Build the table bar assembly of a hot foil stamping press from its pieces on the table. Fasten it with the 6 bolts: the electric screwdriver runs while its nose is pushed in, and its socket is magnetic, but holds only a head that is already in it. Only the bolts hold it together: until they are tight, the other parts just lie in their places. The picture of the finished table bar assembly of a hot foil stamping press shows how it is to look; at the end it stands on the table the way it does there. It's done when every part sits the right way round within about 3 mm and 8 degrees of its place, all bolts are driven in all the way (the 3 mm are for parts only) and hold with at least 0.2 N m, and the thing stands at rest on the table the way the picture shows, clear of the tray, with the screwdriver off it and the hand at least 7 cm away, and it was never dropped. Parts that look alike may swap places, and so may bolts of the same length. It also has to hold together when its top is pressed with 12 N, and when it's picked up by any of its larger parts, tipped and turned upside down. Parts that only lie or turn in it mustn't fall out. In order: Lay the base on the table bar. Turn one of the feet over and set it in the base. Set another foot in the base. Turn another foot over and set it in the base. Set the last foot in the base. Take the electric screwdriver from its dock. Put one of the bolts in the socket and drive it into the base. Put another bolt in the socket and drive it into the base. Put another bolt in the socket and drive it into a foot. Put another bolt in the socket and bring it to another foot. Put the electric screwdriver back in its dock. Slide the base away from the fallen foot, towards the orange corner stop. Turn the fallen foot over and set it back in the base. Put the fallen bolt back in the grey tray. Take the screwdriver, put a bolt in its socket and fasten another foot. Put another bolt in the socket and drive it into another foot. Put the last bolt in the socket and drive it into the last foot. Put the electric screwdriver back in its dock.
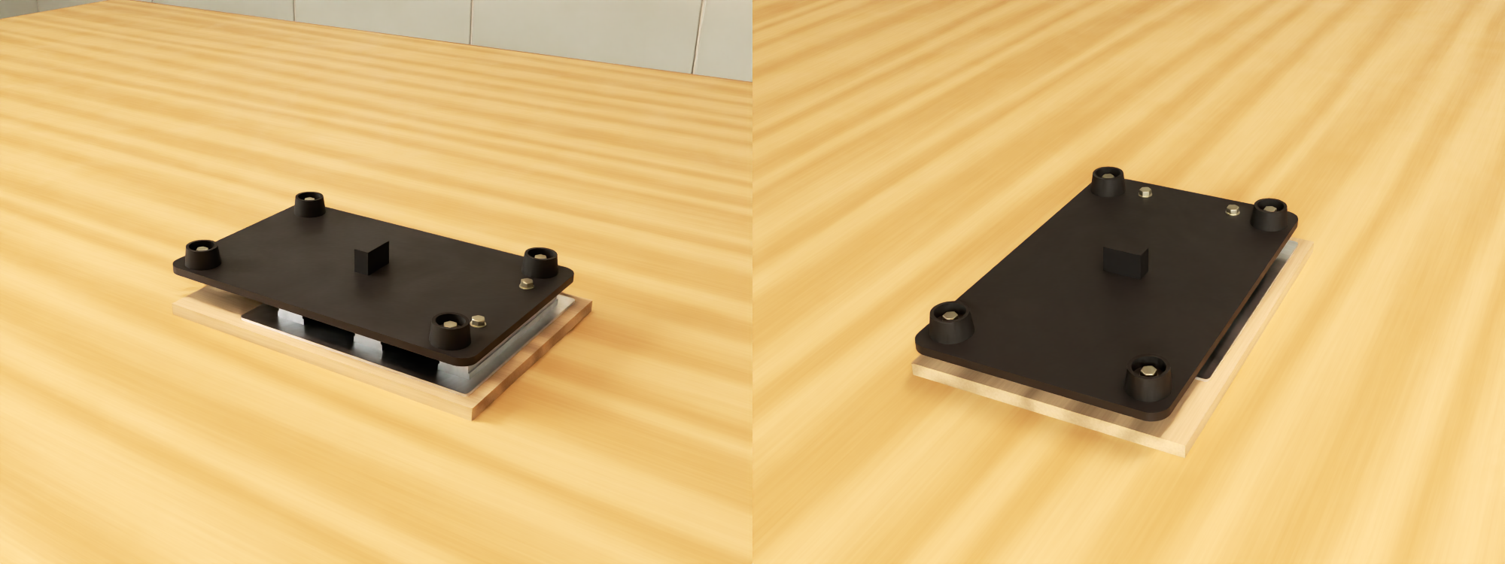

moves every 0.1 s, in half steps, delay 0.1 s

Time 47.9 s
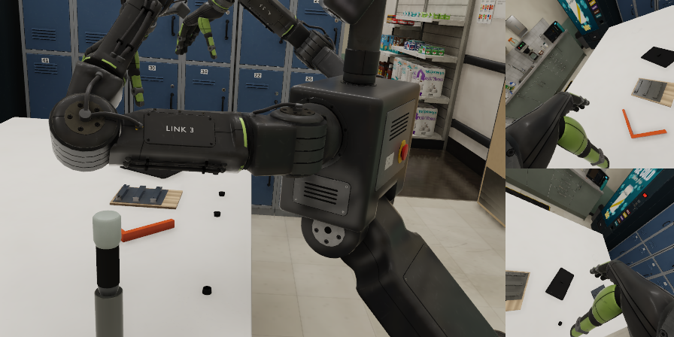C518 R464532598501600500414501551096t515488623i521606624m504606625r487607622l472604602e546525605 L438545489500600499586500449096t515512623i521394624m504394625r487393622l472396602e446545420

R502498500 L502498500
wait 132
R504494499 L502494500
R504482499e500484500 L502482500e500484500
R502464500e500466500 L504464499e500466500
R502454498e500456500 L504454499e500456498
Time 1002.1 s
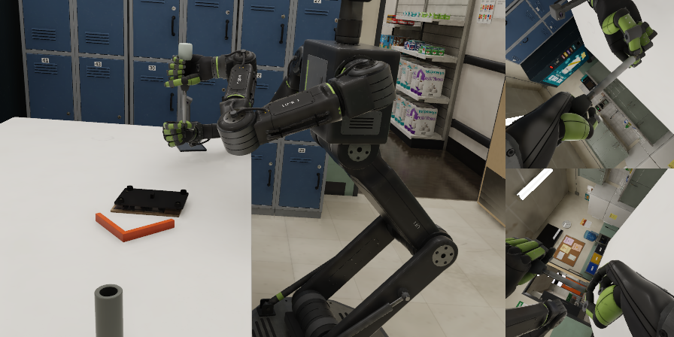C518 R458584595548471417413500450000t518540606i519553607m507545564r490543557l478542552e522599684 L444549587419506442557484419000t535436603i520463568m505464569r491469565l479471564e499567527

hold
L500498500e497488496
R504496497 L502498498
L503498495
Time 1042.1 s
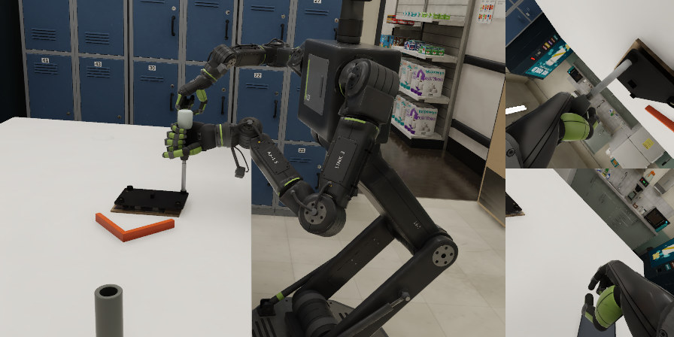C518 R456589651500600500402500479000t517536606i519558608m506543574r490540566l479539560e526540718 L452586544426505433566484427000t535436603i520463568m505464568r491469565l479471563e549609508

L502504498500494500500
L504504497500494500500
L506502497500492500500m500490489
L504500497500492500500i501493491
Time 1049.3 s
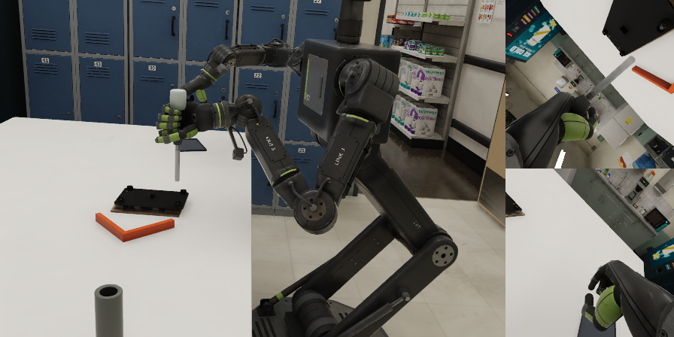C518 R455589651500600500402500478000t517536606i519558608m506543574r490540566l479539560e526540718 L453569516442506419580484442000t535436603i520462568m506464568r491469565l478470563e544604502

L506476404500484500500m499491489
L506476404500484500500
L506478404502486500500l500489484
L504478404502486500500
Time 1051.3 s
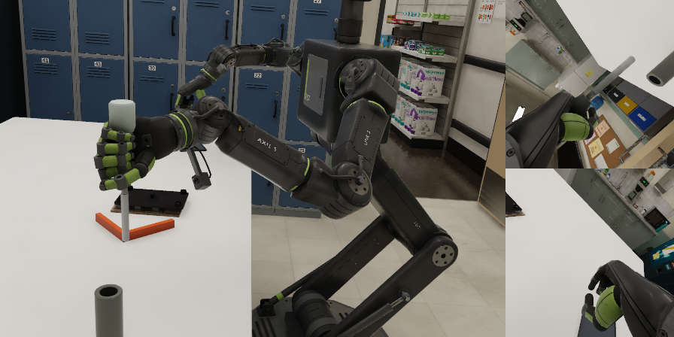C518 R455589651500600500402500479000t517536606i519558608m506543574r490540566l479539560e526540718 L457557405496505400598483495000t535436603i520463568m506464568r491469565l479471563e548577470

L506496418502488500500m500490489
L506500430500490500500
L505508449500494500500
L503514467500496500500i500493490m499491489
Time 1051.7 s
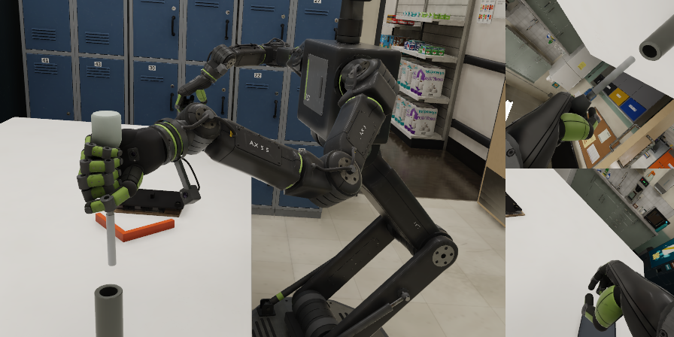C518 R455589650500600500402500479000t517536606i519558608m506543574r490540566l479539560e526540718 L459557389504506400599483503000t535436603i520463568m506464568r491469565l479471563e544573469

L502510486
L500502498
hold
hold
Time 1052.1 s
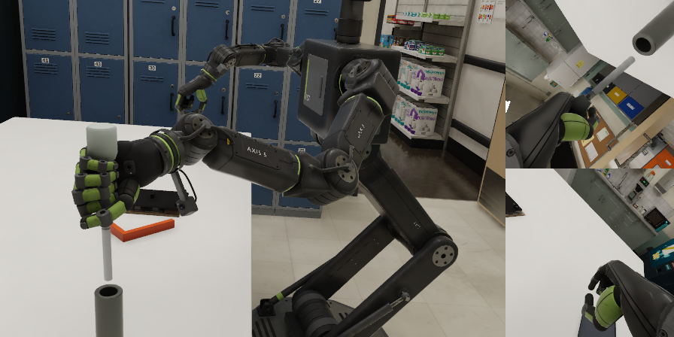C518 R455589650500600500402500479000t517536606i519558608m506543574r490540566l479539560e526540718 L459560386505505400598483504000t535436603i520462568m505464568r491469565l479471563e542572470

L503494504502500502500
Li501493490
L502496502
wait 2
Lm500490489
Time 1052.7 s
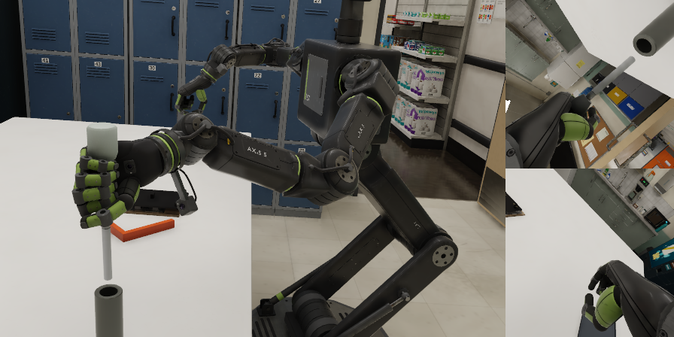C518 R455589650500600500402500479000t517536606i519558608m506543574r490540566l479539560e526540718 L459560386505506400599484504000t535436603i520462568m505464568r491469565l479471563e542572470

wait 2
L502496502
L501508504
L499524506r498489487
L499534508500500502500
L503536508
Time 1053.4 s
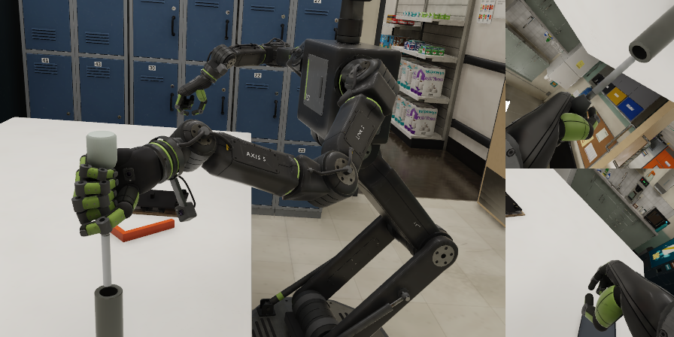C518 R455589651500600500402500479000t517536606i519558608m506543574r490540566l479539560e526540718 L458564387505506400599484504000t535436603i520463568m505464568r491469565l479471563e543573470

L503544504m501490490
L502552502r499489487
L502554502
L502548502
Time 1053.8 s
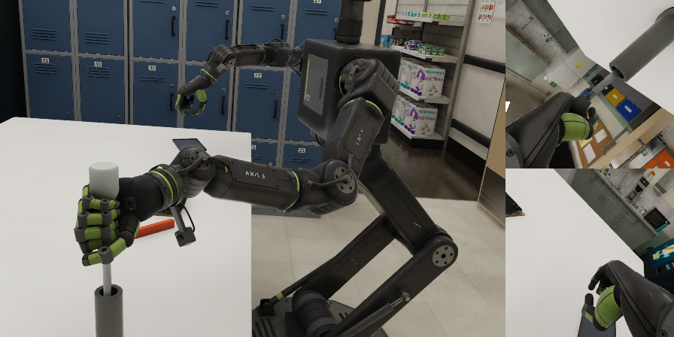C518 R455589650500600500402500479000t517536606i519558608m506543574r490540566l479539560e526540718 L458575387505506400599484504000t535436603i520462568m506464568r491469565l479471563e544578473

L503540504
L503530504m500491489
L501516504
Ll499488485
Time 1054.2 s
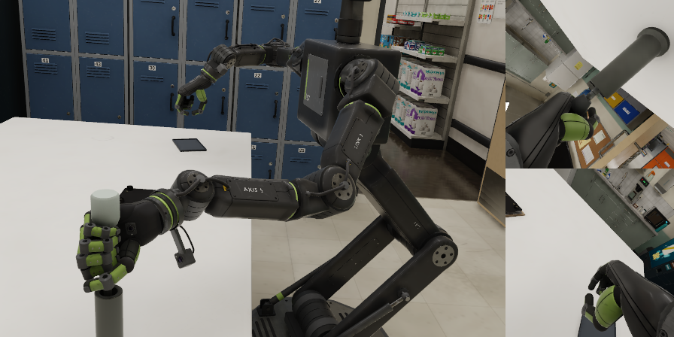C518 R455589650500600500402500479000t517536606i519558608m506543574r490540566l479539560e526540718 L458584387505505400599484504000t535436603i520462568m506464568r491469565l479471563e543582476

hold
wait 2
L502498500m499491489
L502502500r499489487
L500504502
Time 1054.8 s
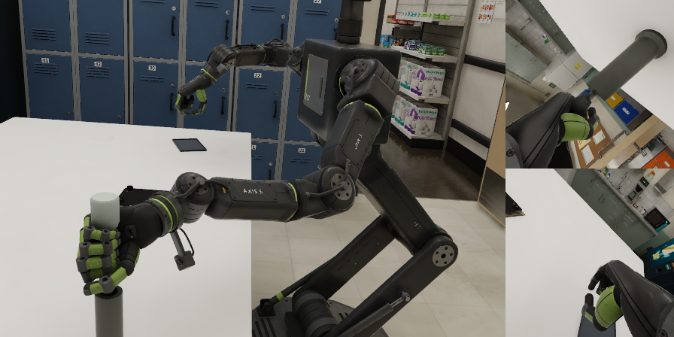C518 R455589651500600500402500479000t517536606i519558608m506543574r490540566l479539560e526540718 L458584387505505400599484504000t535436603i520462568m505464568r491469565l479470563e543582476

L500504502
L502506500
L502508502
L503508504m500491489
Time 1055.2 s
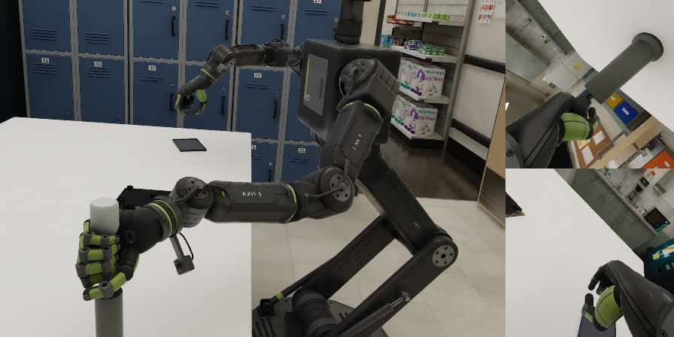C518 R455589651500600500402500479000t517536606i519558608m506543574r490540566l479539560e526540718 L458586387505505400599484504000t535436603i520462568m505464568r491469565l479470563e543582476

L501506504l499489485
L500506502r500488487
L500506502
L502504502
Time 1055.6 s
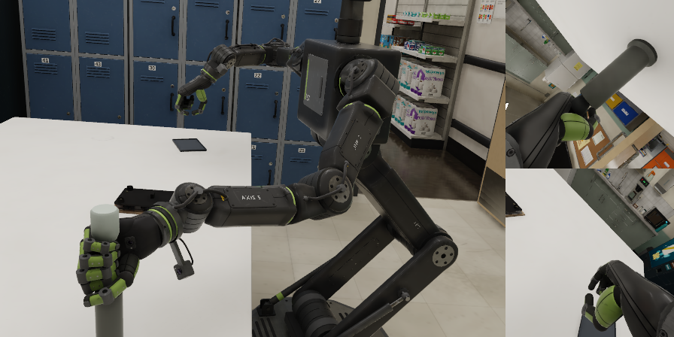C518 R455589651500600500402500479000t517536606i519558608m506543574r490540566l479539560e526540718 L458589387505505400599484504000t535436603i520462568m505464568r491468565l478470563e543583477

L502506502
L500506502i501493491
hold
L500496502r499489487
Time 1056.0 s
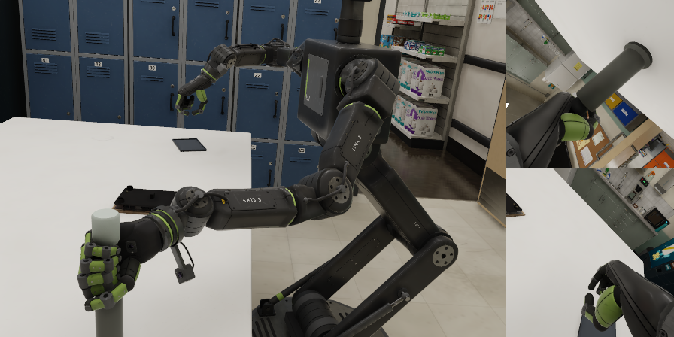C518 R455589651500600500402500478000t517536606i519558608m506543574r490540566l479539560e526540718 L459590387505506400599484504000t535436603i520462568m505464568r491468565l478470563e543584477

Lm501491489
hold
L500496502
Lr498489487
Lm500491489
hold
Li500498498m500497496r500495494l499493492
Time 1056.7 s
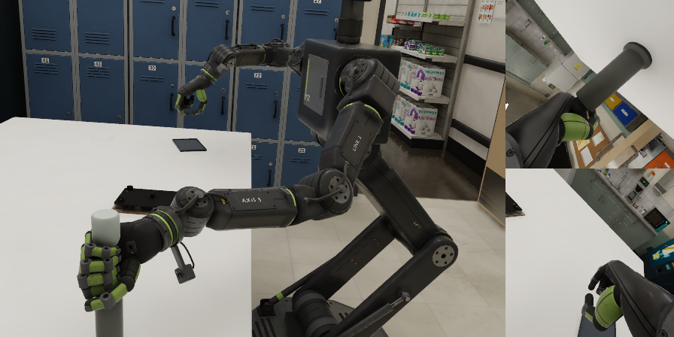C518 R455589651500600500402500479000t517536606i519558608m506543574r490540566l479539560e526540718 L459590387504506400599484503000t535436603i520462568m506464568r491469565l478470563e543584477

Lt499505505i500502512m500498501r500495496
Lt498522517i501493539m499494523r500499507l501498500
Lt490552523i503462555m499467549r498482541l500495519
Lt483562514i505436542m499445549r495446554l496470541
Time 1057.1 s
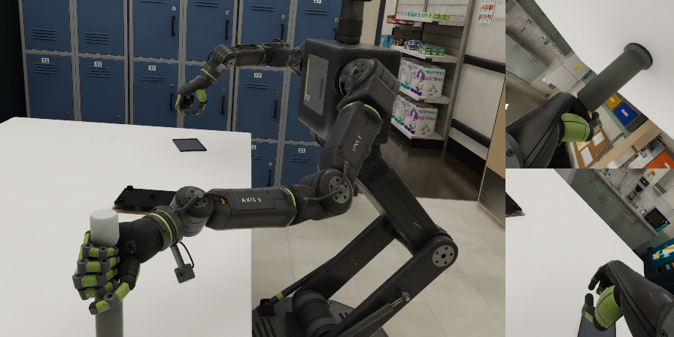C518 R455589651500600500402500479000t517536606i519558608m506543574r490540566l479539560e526540718 L458590388504506400599484503000t534451616i520462598m505462585r491468572l478469568e543584477

Lt486544504i502445514m499440528r497433542l493435535
Lt489526497i498469498r499451513l494434513
L504498499500500500500t495512497i497489497m500482500l499464496
Lt497507498r500489497l501489495
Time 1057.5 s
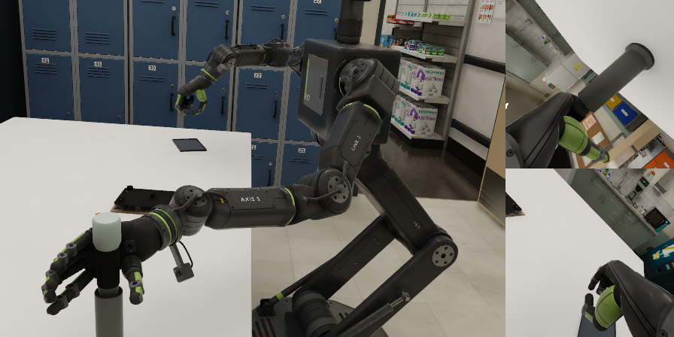C518 R455589651500600500402500479000t517536606i519558608m506543574r490540566l479539560e526540718 L458590388504506400599484503096t516509624i522396625m504396626r487401623l471400605e542584477

Lr500492498l501495497
L501498504
L501498518l500498499
L501498532
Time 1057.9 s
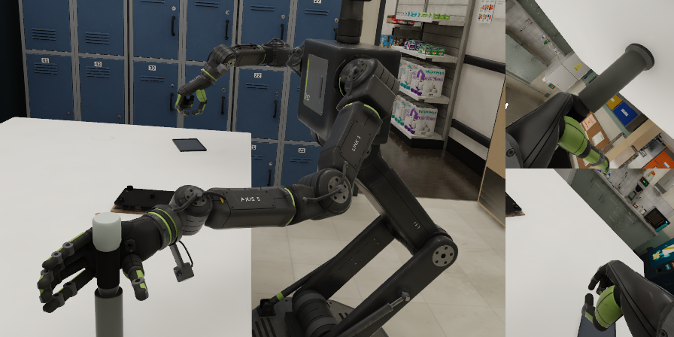C518 R455589651500600500402500479000t517536606i519558608m506543574r490540566l479539560e526540718 L458590388505506400599484504096t515512623i521394624m504394625r487393621l472396602e542584478

L498498545
L495496553
L496496559l500499500
L498496559
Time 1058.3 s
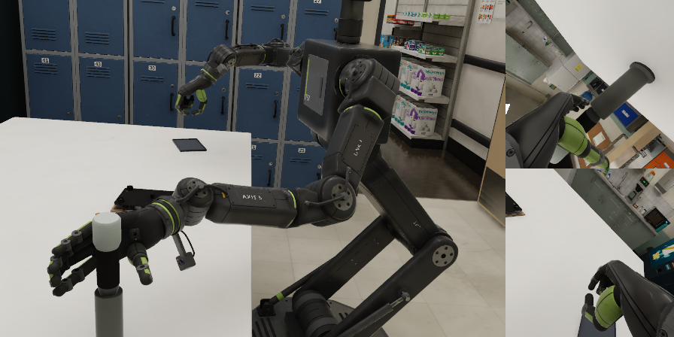C518 R455589651500600500402500479000t517536606i519558608m506543574r490540566l479539560e526540718 L457590399504506400599484503096t515512623i521394624m504394625r487393621l472396602e546588480

L498496555
L499498549
L499498536
L500498526
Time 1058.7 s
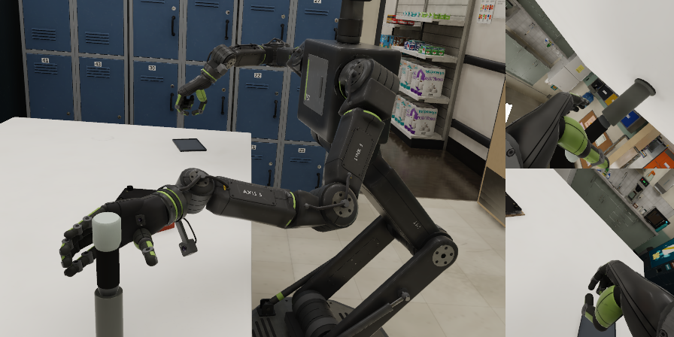C518 R455589651500600500402500479000t517536606i519558608m506543574r490540566l479539560e526540718 L457590410504506400599484503096t515512623i521394624m504394625r487393621l472397603e548593484

hold
hold
hold
L502498500
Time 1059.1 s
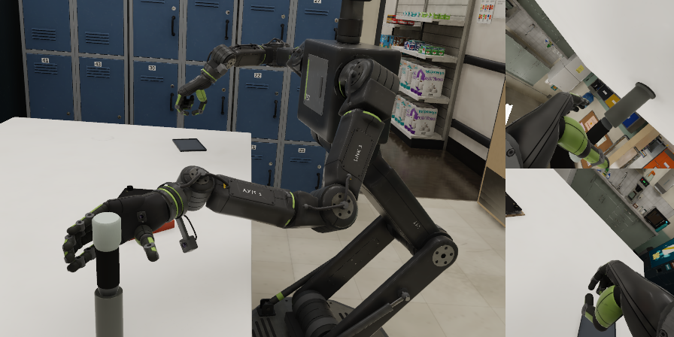C518 R455589651500600500402500479000t517536606i519558608m506543574r490540566l479539560e526540718 L457590412504506400599484503096t515512623i521394624m504394625r487393621l472397603e548594485

hold
hold
hold
hold
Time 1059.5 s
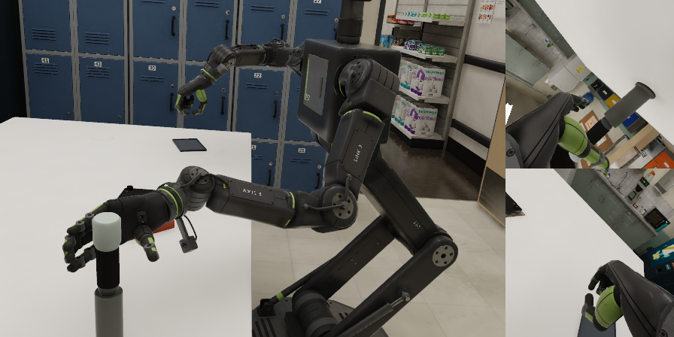C518 R455589651500600500402500479000t517536606i519558608m506543574r490540566l479539560e526540718 L457590412504506400599484504096t515512623i521394624m504394625r487393621l472397603e548594485

hold
hold
hold
hold
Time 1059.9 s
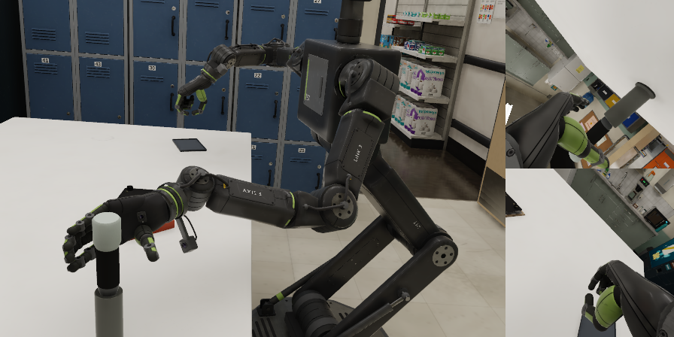C518 R455589651500600500402500479000t517536606i519558608m506543574r490540566l479539560e526540718 L457590412504506400599484504096t515512623i521394624m504394625r487393621l472397603e548594485

done
